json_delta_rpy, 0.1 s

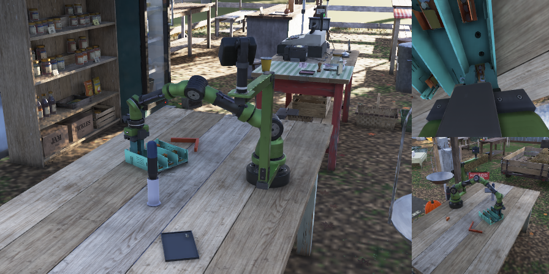R 549 27 40, 0 0 -100, 40 92 0, 22. Camera -346 1702 771, 32 -89 -33, -94 -34 1

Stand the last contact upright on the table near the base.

{"arm": {"position": {"x": -0.5, "y": -0.9, "z": 6.0}}}
